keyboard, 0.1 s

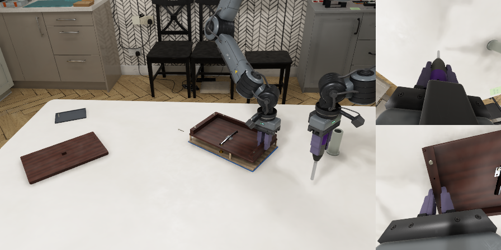R 256 752 1010, 0 100 0, -76 0 65, 17. L 384 633 824, -1 100 0, 79 0 62, 35. Base. Camera 812, -3 54 84, 100 5 0

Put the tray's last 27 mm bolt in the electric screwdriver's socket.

R> x17 L> x10
